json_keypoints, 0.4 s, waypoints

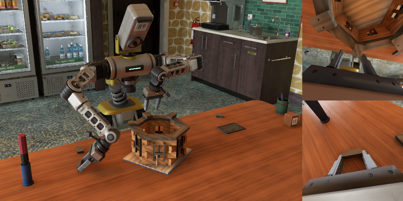R 396 -438 20, -32 -63 -71, -89 45 0, 55. L 346 -31 216, -32 1 -95, -5 -100 0, 54. Base. Camera 1688 -857 827, -80 49 -34, 52 85 1
{"right": {"points": [434.0, -362.5, 104.8, 428.9, -455.1, 20.0, 362.3, -421.2, 19.9]}, "left": {"points": [385.3, -32.8, 329.6, 344.6, -68.0, 216.1, 348.1, 6.0, 216.0]}, "base": [0.0, 0.0, 0.000]}

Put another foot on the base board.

{"right": {"points": [433.9, -362.5, 103.9, 424.5, -452.9, 19.1, 366.6, -423.4, 18.9]}, "left": {"points": [385.2, 53.0, 346.8, 353.1, 17.1, 230.7, 356.5, 91.2, 230.6]}}
